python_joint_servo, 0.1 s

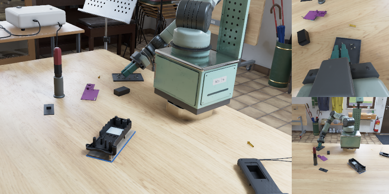R joints 151 82 42 113 9 22 -129, 23 -418 790, 80 -14 -59, -17 -98 0, 10. Camera 1019 914 1405, -59 -70 -40, -78 63 6
arm.servo_j([2.628, 1.425, 0.730, 1.967, 0.155, 0.385, -2.257])
arm.gripper.move(0.010)

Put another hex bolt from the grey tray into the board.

arm.servo_j([2.626, 1.436, 0.727, 1.962, 0.152, 0.382, -2.261])
